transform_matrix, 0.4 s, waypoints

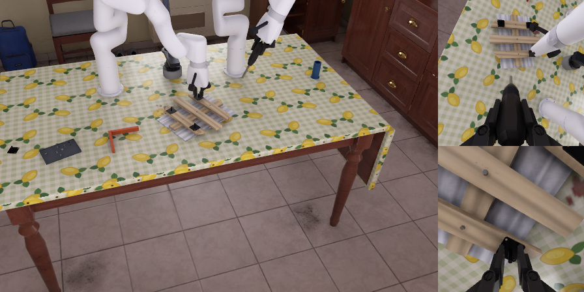R 285 60 820, 0 0 -100, -57 -82 0, 20. L 400 299 1079, -8 -38 -92, -92 -33 22, 31. Camera 1942 -414 1961, -72 25 -65, 31 95 3
right matrix: 0.819 -0.573 -0.002 0.285 -0.573 -0.819 -0.001 0.060 -0.001 0.002 -1.000 0.820; gripper: 0.020
left matrix: 0.391 -0.917 -0.081 0.400 -0.861 -0.333 -0.383 0.299 0.324 0.220 -0.920 1.079; gripper: 0.031

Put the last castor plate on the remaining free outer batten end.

right matrix: 0.834 -0.552 -0.001 0.290 -0.552 -0.834 -0.001 0.051 0.000 0.002 -1.000 0.859
left matrix: 0.390 -0.917 -0.080 0.400 -0.862 -0.333 -0.383 0.300 0.325 0.218 -0.920 1.080; gripper: 0.000
